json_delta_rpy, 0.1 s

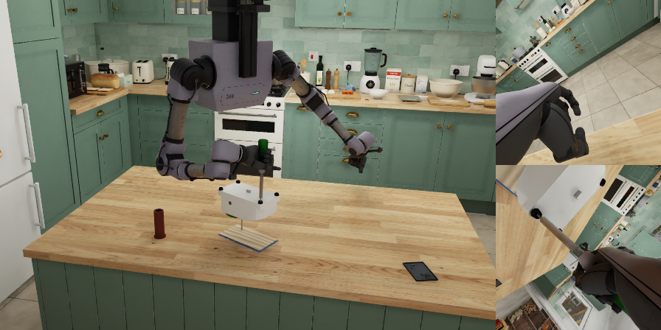R 345 -40 346, 70 70 -14, -70 63 -33, 0, tips 33 78 94, 26 110 122, 5 36 68, -11 31 66, -25 27 67. L 85 750 74, 0 0 -100, 80 -60 0, 11, tips 16 -28 108, 22 -64 110, 5 -44 74, -11 -40 66, -27 -38 59. Base. Camera 1509 -1100 901, -74 58 -33, 62 79 1

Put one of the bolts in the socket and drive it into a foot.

{"right": {"position": {"x": -0.1, "y": -0.5, "z": -0.1}}, "left": {"grip": 0.12}}
